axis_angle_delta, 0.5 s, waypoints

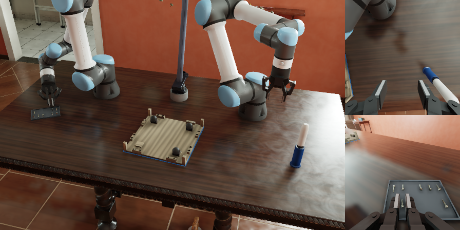R 293 -641 46, 74 45 -50, 52 -85 0, 10. L 329 504 276, 0 0 -100, 9 100 0, 56. Camera 1724 401 1075, -80 -20 -56, -25 97 1

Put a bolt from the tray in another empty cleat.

right position: 2.9 1.7 -1.0; gripper: 1.1
left position: 0.0 0.0 0.0
